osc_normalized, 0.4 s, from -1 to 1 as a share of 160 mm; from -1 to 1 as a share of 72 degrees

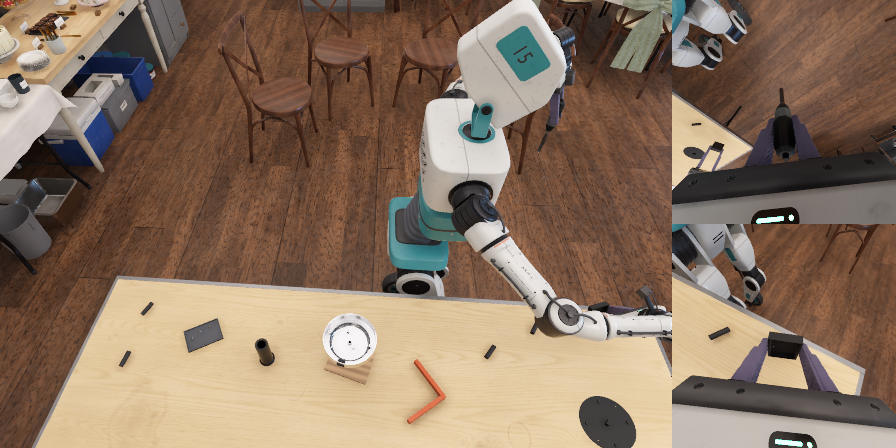R 489 -317 856, -19 55 -81, 95 33 0, 57. L 394 248 1149, 26 -15 -95, 50 87 0, 30. Base. Camera -233 -962 2026, -7 63 -77, 100 7 -3

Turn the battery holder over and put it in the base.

[0.021, 0.317, 0.124, -0.158, -0.105, 0.371, 0.15, 0.000, 0.000, 0.000, 0.000, 0.000, 0.000, 1.00, 0.000, 0.000, 0.000]
